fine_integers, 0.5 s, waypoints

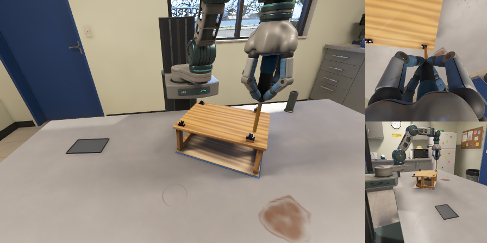R 651 127 290, 5 1 -100, 96 29 5, 16, tips 0 -17 154, 17 0 155, 0 18 155, -17 0 155. Base. Camera 1024 -125 448, -86 10 -51, 14 99 -4
65086,12675,28983,18601,24950,574,1586,0,-1728,15425,1715,0,15455,0,1757,15471,-1691,0,15464,0,0,0

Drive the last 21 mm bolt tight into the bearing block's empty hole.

64949,12785,28764,18634,24954,695,118,0,77,14423,-1087,100,13558,200,-1648,12868,1387,0,13360,40,-13,0
